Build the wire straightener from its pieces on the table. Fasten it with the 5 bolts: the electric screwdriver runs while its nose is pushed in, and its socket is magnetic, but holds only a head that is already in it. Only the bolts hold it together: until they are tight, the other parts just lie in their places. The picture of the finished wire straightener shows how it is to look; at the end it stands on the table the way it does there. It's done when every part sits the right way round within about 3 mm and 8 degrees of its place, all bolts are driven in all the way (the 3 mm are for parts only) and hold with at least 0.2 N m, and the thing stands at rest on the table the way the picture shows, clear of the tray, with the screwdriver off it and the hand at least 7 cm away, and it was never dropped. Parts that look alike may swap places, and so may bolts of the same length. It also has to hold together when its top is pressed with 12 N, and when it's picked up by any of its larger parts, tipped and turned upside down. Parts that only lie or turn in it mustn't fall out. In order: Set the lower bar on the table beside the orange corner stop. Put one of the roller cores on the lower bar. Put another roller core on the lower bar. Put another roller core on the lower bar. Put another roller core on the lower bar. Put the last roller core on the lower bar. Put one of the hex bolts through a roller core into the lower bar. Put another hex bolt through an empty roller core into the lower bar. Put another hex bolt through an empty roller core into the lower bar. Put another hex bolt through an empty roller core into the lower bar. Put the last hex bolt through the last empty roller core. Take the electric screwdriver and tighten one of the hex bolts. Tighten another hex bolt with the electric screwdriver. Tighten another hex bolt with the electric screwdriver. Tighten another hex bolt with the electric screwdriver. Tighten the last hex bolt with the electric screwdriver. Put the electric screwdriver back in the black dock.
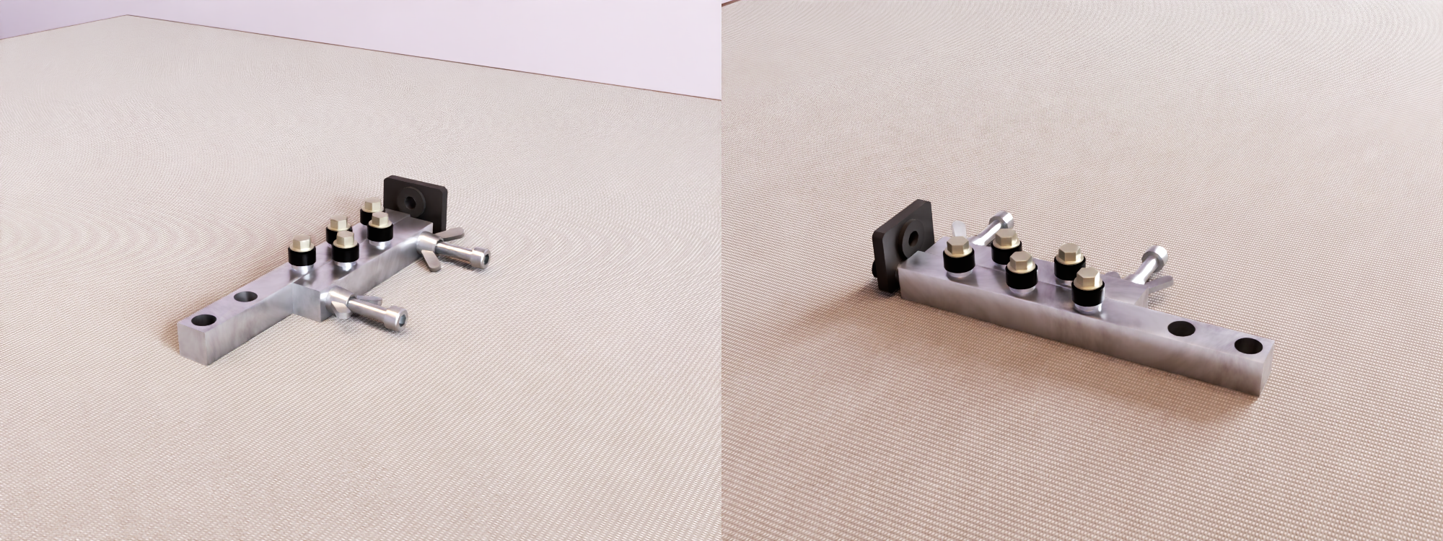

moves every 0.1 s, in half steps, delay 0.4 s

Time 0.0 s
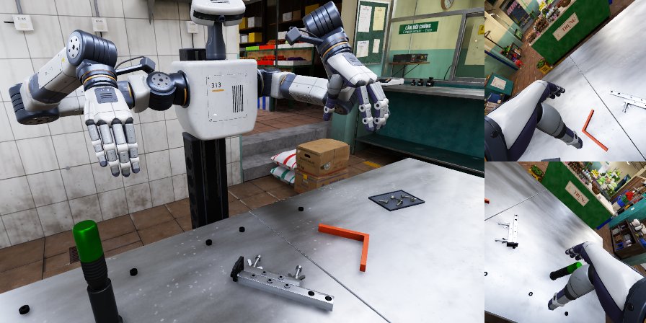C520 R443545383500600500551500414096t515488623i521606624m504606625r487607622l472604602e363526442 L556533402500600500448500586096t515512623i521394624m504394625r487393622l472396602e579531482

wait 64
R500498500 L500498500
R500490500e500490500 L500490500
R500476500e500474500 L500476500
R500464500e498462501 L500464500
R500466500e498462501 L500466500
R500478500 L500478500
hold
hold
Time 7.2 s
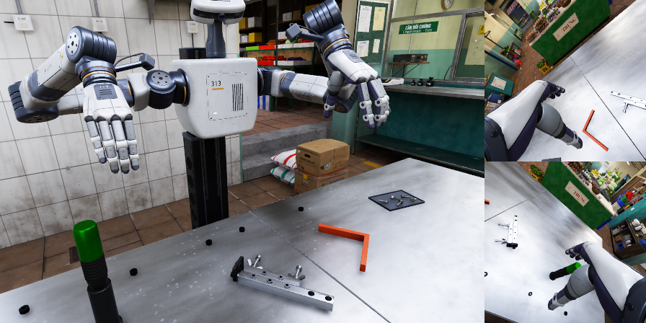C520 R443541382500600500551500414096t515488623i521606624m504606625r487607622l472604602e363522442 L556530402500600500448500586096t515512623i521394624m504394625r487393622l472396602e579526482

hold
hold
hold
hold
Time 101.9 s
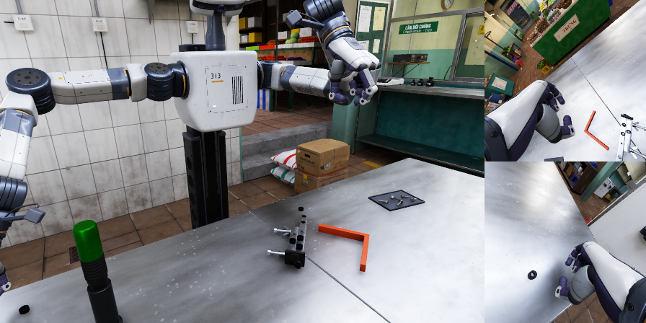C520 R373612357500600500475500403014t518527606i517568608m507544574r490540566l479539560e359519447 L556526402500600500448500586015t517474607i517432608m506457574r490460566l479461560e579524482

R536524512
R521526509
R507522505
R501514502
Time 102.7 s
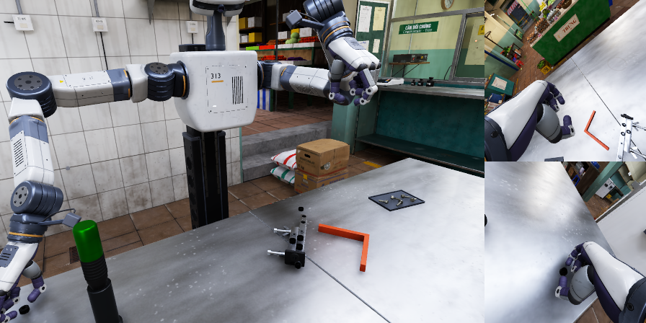C520 R388618361500600500475500403014t518527606i517568608m507544574r490540566l479539560e361521444 L556526402500600500448500586015t517474607i517432608m506457574r490460566l479461560e579524482

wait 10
R502502499
R502504499
R500506500
R500506500
R500506500
R500500500
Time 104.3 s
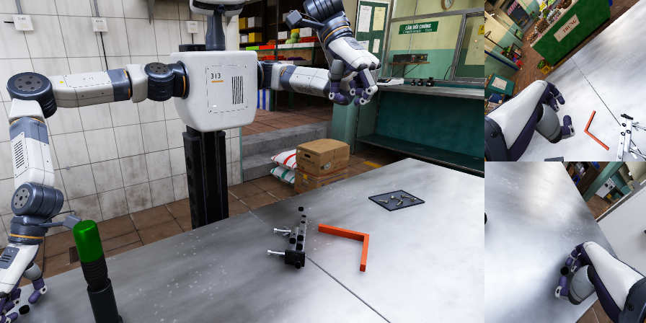C520 R388619361500600500475500403014t518527606i517568608m507544574r490540566l479539560e362522444 L556526402500600500448500586015t517474607i517432608m506457574r490460566l479461560e579524482

hold
hold
Ri499500500
hold
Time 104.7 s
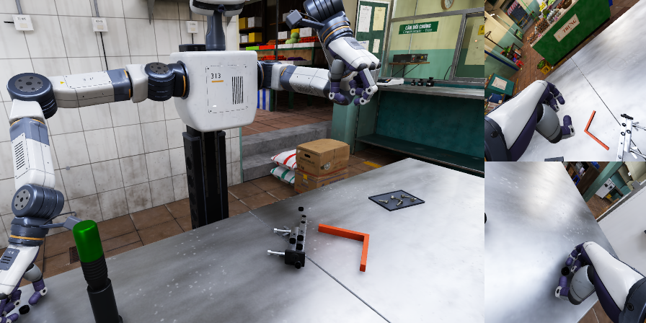C520 R388619361500600500475500403014t518527606i518567607m507544574r490540566l479539560e362522444 L556526402500600500448500586015t517474607i517432608m506457574r490460566l479461560e579524482

hold
Rt500501500i500499500
Rt500503499i500497499m500500498r500500498l500500498
Rm500500497r500500497l501500497
Rt500503499m500500497r500500497
Rt500502500i500499500m500500497r500500497l501500497
Ri500499500m500500497r500500497
Rt500501500i500499500m500500497l500500498
Rt500501500i500498500m500500497r500501498l500501499
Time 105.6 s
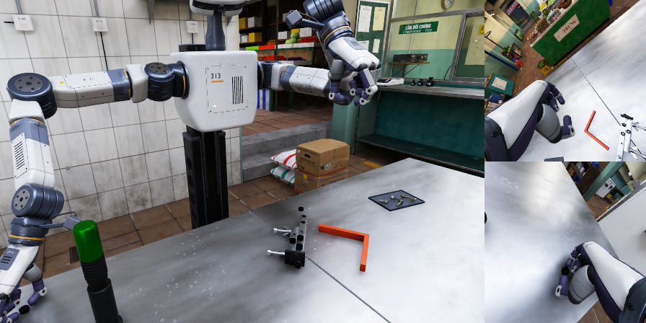C520 R388619361500600500475500403010t518529605i518565607m507544571r490540564l479539557e362522444 L556526402500600500448500586015t517474607i517432608m506457574r490460566l479461560e579524482

Rt500501500l500501499
Rt500502500i500498500l500501499
hold
Rt500502500i500498500
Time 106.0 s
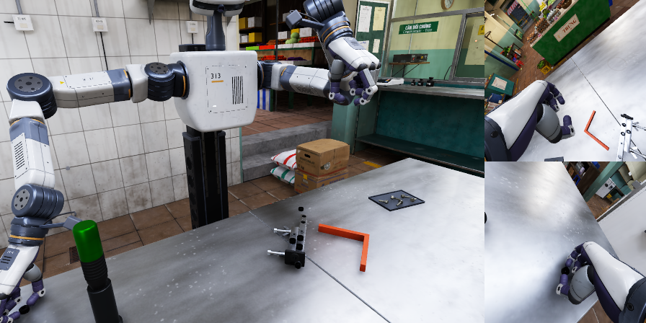C520 R388619361500600500475500403007t518531605i518563607m507544568r490540561l479540555e362522444 L556526402500600500448500586015t517474607i517432608m506457574r490460566l479461560e579524482

hold
hold
Rt500502499i500498499
hold
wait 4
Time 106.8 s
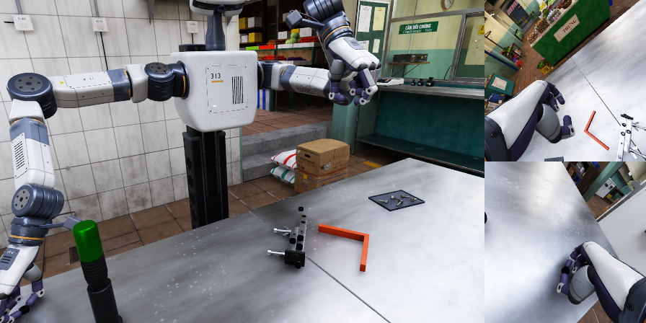C520 R388619361500600500475500403005t517533606i518561607m507544567r490541560l479541554e362522444 L556526402500600500448500586015t517474607i517432608m506457574r490460566l479461560e579524482

hold
hold
hold
hold
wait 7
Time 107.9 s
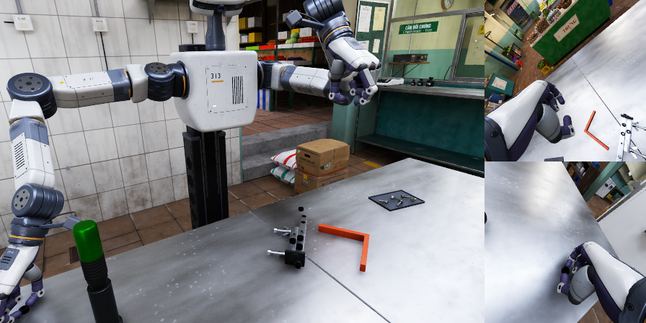C520 R388619361500600500475500403005t517533605i518561607m507544567r490541560l479541554e362522444 L556526402500600500448500586015t517474607i517432608m506457574r490460566l479461560e579524482

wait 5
R500498500
R501476502
R504450503499502498500t501502500
R507442505498514488500
R513448507494528473500
R517460506494536464500
R520468507495540462500t500502499
R525474512498540463500
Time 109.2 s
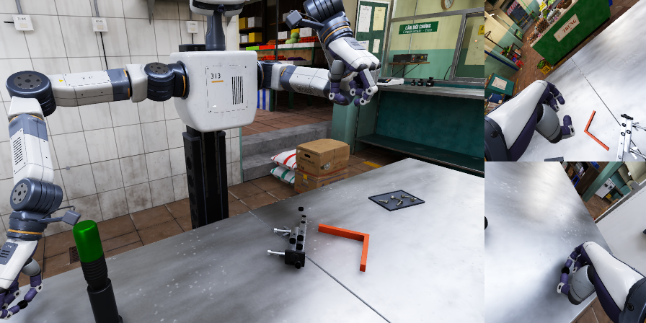C520 R388612361502600499473500404005t518533606i518561607m507544567r490541560l479541554e359519447 L556526402500600500448500586015t517474607i517432608m506457574r490460566l479461560e579524482

R530476513499542462500
R534482516502542462500
R539486517502540462500
R542488518504540461500
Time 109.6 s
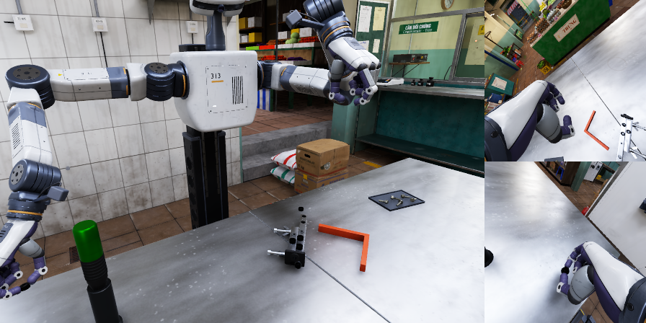C520 R393604362526596491449506414005t518533606i518561607m507544567r490541560l479541554e357516451 L556526402500600500448500586015t517474607i517432608m506457574r490460566l479461560e579524482

R543490515507540462500
R544490514509540463500
R550492516509540463500
R551496518511540462500
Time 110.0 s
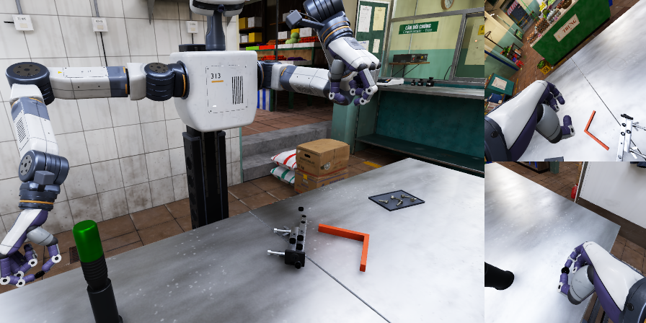C520 R401600366548586481430524433004t518533606i518561607m507544567r490541560l479541554e356514453 L556526402500600500448500586015t517474607i517432608m506457574r490460566l479461560e579524482

R550500520514540463500
R551502522515538464500
R552502524515538464500
R555502522516540464500
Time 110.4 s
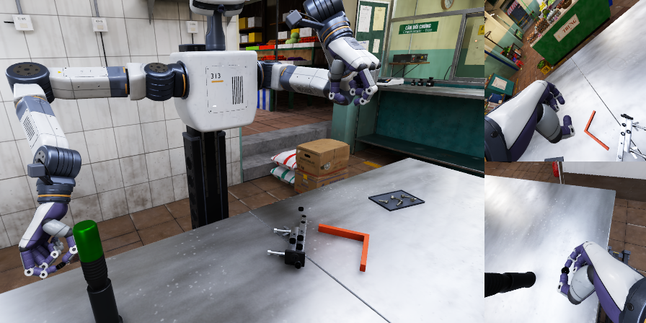C520 R412597369562572469423549458004t518533606i518561607m507544567r490541560l479541554e356515453 L556526402500600500448500586015t517474607i517432608m506457574r490460566l479461560e579524482

R557500521519540464500
R559500520523538467500
R558500523524538469500
R563500523525540470500
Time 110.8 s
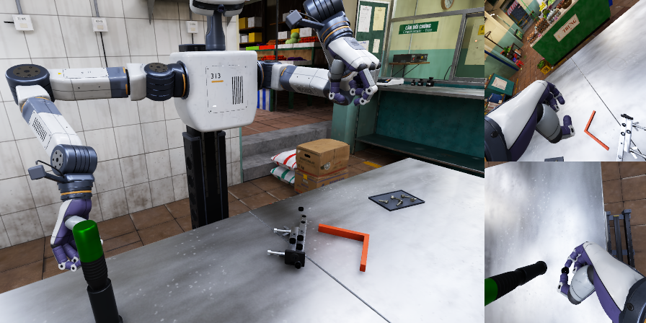C520 R423597373569558456431571486004t518533606i518561607m507544567r490541560l479541554e357516450 L556526402500600500448500586015t517474607i517432608m506457574r490460566l479461560e579524482

R563500523526540472500
R566502525527540471500
R567504527528540473500
R568504524530540476500
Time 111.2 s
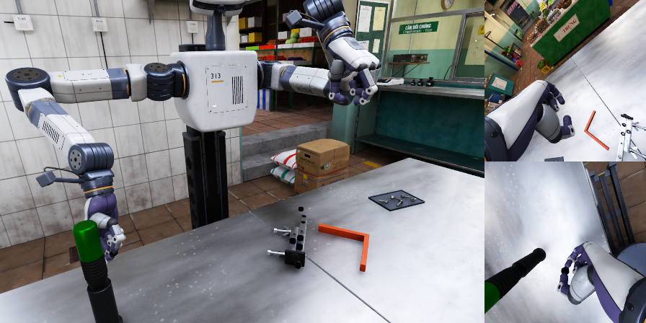C520 R436597377567549445451586517004t518533606i518561607m507544567r490541560l479541554e360519446 L556526402500600500448500586015t517474607i517432608m506457574r490460566l479461560e579523482

R569504521531540478500e533516461
R571504520534540479500
R573504521535540481500
R573506521534540483500
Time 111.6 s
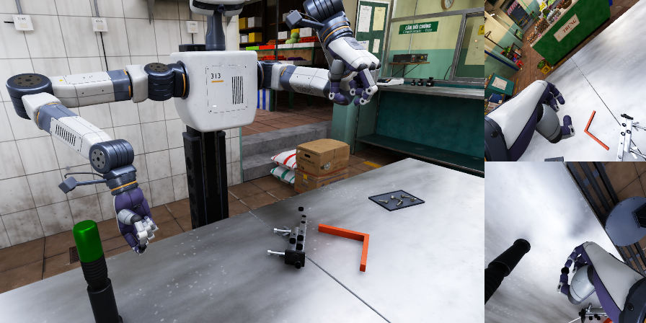C520 R450597382559548436478587545004t518533606i518561607m507544567r490541560l479541554e365523439 L556526402500600500448500586015t517474607i517432608m506457574r490460566l479461560e579523482

R572504522535540485500e546516459
R573506524538538486500
R573506521537538489500
R577508524540538489500
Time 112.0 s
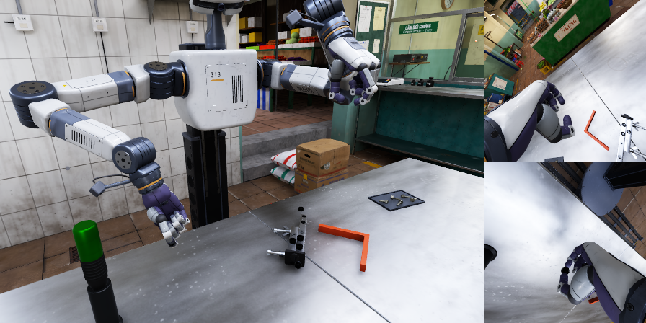C520 R465598386547557433507573568004t518533606i518561607m507544567r490541560l479541554e374527431 L556526402500600500448500586015t517474607i517432608m506457574r490460566l479461560e579523483

R579510523539538492500t499502499
R580510520541538496500
R582510521540540498500
R581510522539540501500t500502499
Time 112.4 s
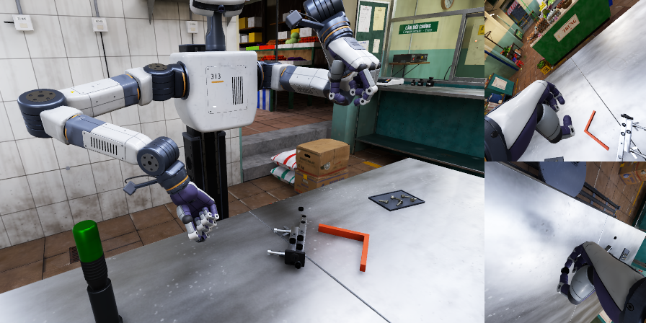C520 R480600391534571439535551579004t518533606i518561607m507544567r490541560l479541554e385531422 L556526402500600500448500586015t517474607i517432608m506457574r490460566l479461560e579524482

R579508523539540501500
R579508523538540502500e573516480
R581510522539540504500
R581510522540538506500
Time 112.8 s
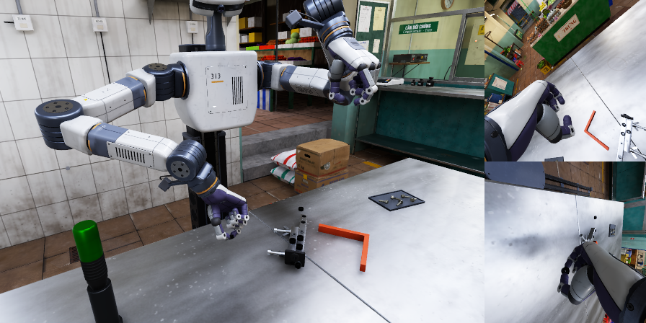C520 R497603396521587455559526577004t517533606i518561607m507544567r490541560l479541554e400537415 L556526402500600500448500586015t517474607i517432608m506457574r490460566l479461560e579524482

R580510525538536507500
R582512525532532508500
R581516526526526506500
R568514524515516503500
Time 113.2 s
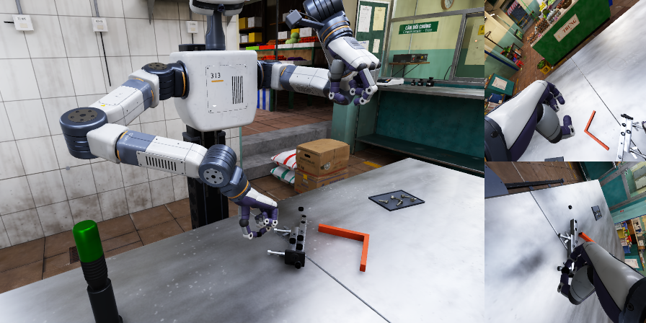C520 R513605402508597478579508561004t517533606i518561607m507544567r490541560l479541554e416541412 L556526402500600500448500586015t517474607i517432608m506457574r490460566l479461560e579523483

R549512519
R525506509
R508502502
Rt501502499
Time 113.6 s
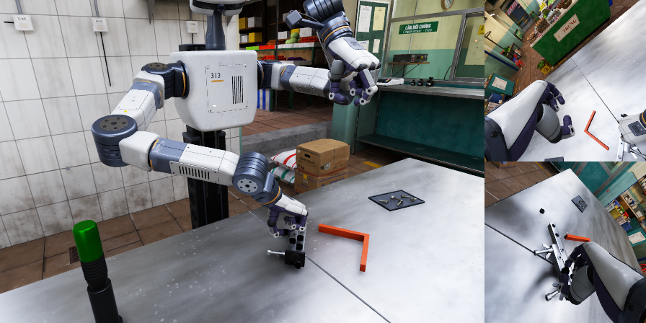C520 R530609408500600500590500543004t517533606i518561607m507544567r490541560l479541554e433545412 L556526402500600500448500586015t517474607i517432608m506457574r490460566l479461560e579523483

Ri500498500
R500500500
hold
Ri500497499
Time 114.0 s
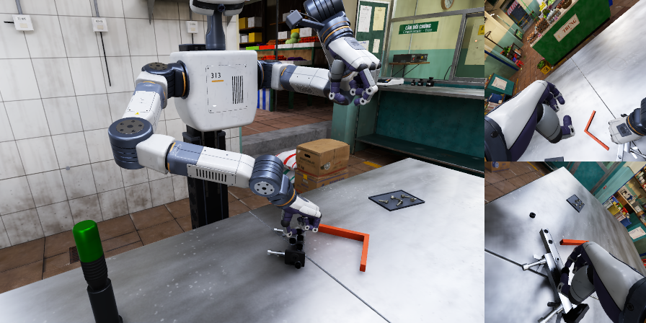C520 R535610410500600500591500542004t517533606i518561607m507544567r490541560l479541554e436546412 L556526402500600500448500586015t517474607i517432608m506457574r490460566l479461560e579523483

hold
hold
hold
hold
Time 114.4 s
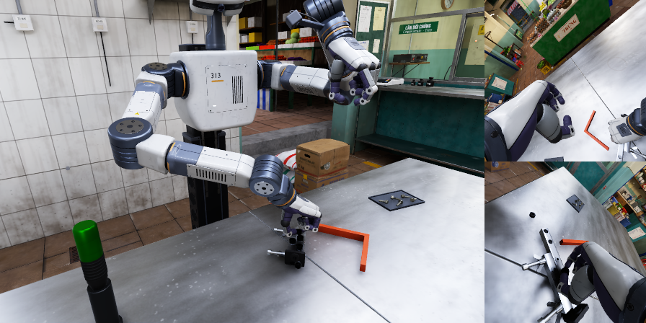C520 R535610410501600500591499542004t518533606i518561608m507544567r490541560l479541554e436546412 L556526402500600500448500586015t517474607i517432608m506457574r490460566l479461560e579523483

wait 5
R499500503
R493500513
R491502521
R492506518
R495510512
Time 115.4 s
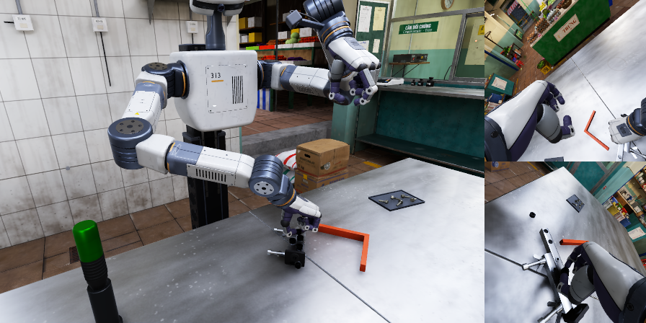C520 R535610410501600500591499542004t518533606i518561608m507544567r490541560l479541554e436546412 L556526402500600500448500586015t517474607i517432608m506457574r490460566l479461560e579523483

R498512505
R499512503
R500510500i501497499
R500506500t500502500
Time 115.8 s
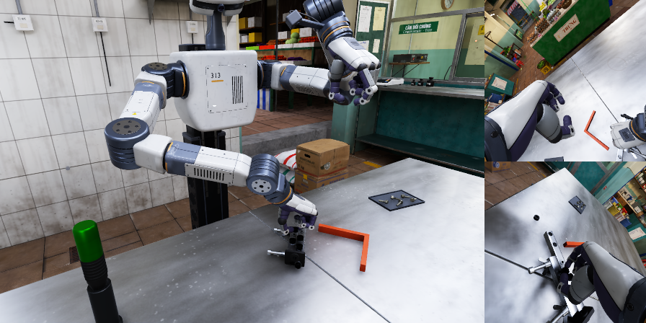C520 R533611413501600500591499542004t518533606i518561608m507544567r490541560l479541554e433546412 L556526402500600500448500586015t517474607i517432608m506457574r490460566l479461560e579523483

R500504500
R498504501
Rt500503499
R499504498t500502499i500498499
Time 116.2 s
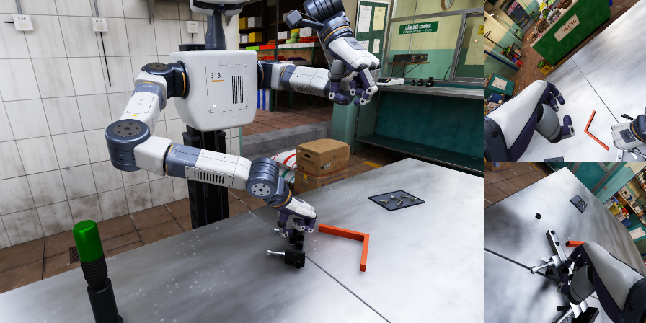C520 R533613414501600500591499542004t518533606i518561608m507544567r490541560l479541554e434547412 L556526402500600500448500586015t517474607i517432608m506457574r490460566l479461560e579523483

Rt500501500i500499500
R500502500t500498500i500501500
Rt500496501i500504500
Rt500495500i500505500
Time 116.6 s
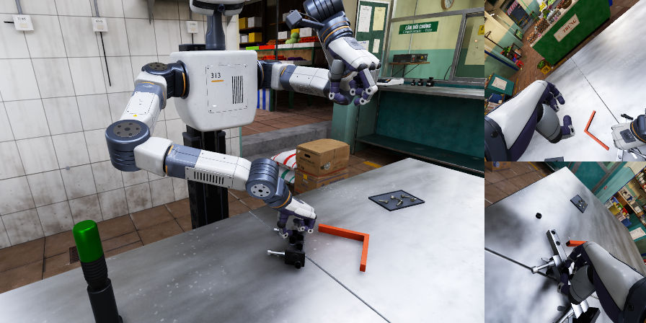C520 R533613414501600500591499542004t517533606i519560607m507544567r490541560l479541554e434547413 L556526402500600500448500586015t517474607i517432608m506457574r490460566l479461560e579523483

hold
Ri499503501m500500501r500500501l500500501
Ri499503501
Ri499504501
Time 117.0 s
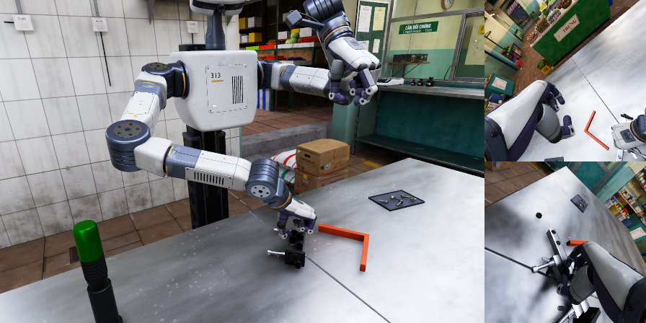C520 R533614413500600500591500542009t517529607i519563607m507544567r490541560l479541554e434548413 L556526402500600500448500586015t517474607i517432608m506457574r490460566l479461560e579523483

hold
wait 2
Ri499504501
hold
Rm500500501
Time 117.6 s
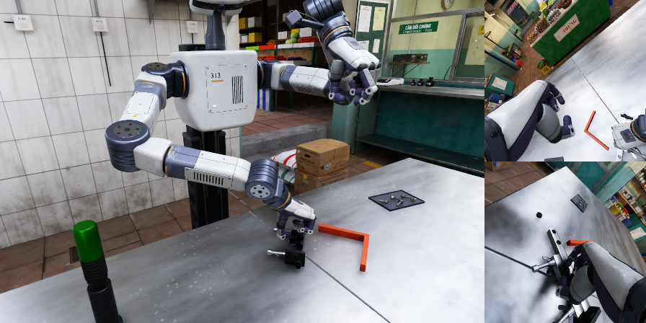C520 R533614413501600500591499542012t517527606i518565607m507544567r490541561l479541555e433548413 L556526402500600500448500586015t517474607i517432608m506457574r490460566l479461560e579523483

Ri500503501r500500501
hold
hold
hold
hold
Ri500504502
hold
Ri499504502
hold
hold
Ri499503501m500500501l500499501
hold
Ri500503501
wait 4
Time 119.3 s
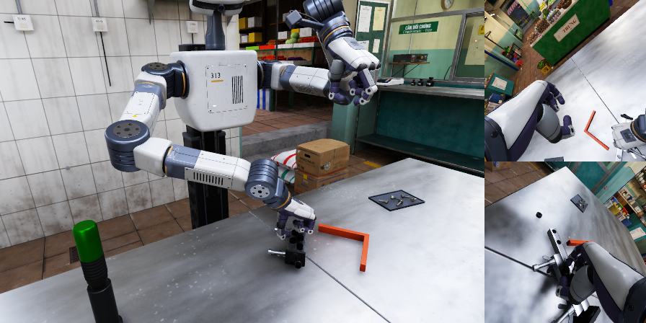C520 R533613413501600500591499542013t517527606i518566608m507544569r490541562l479540556e433548413 L556526402500600500448500586015t517474607i517432608m506457574r490460566l479461560e579523483

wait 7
R501494502
R500474500
R498456501496494502500t500501500i499500500m500500501r500499501l500500501
R496456502489480504500i500498499m500500503r500499503l500500502
R496466505481468506500i500498499m500500505r500499504l500499504
R496474505476458506500t500503499i500496498m500500502r500500502l500500502
R496478505473454506500t501506498i501494498m500500498r500501498l500500498
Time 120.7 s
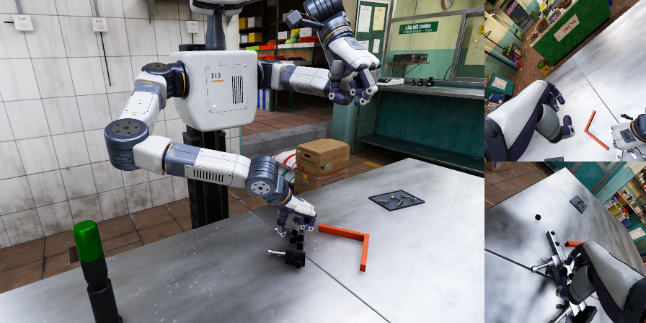C520 R533609413500600499590500544014t517527606i517569609m507544570r490541562l479540556e433545412 L556526402500600500448500586015t517474607i517432608m506457574r490460566l479461560e579523483

R494480506472452504500t501510496i502491496r500500497l501500497
R492484507472454504500t501508497i501493497m500500497r500500497l501501497
R488488507473452501500m500500497r500500497l501501498e506474494
R487490505474452498500t499494503i499505503m499500500r500500499l500500499
